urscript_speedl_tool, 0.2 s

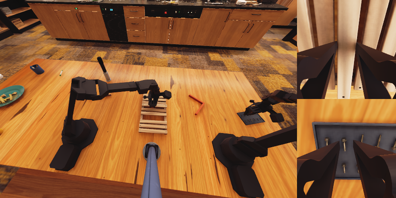R 700 632 327, 0 100 1, 97 0 24, 17. L 29 600 387, 0 100 0, 7 0 100, 22. Camera 659, 0 81 59, 100 0 0

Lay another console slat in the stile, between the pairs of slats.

speedl(in_tool([0.000, 0.000, 0.000, 0.00, 0.00, 0.00]), a=5) # right
rq_move(189) # right
speedl(in_tool([0.000, 0.005, 0.027, 0.00, -0.01, 0.01]), a=5) # left
rq_move(176) # left
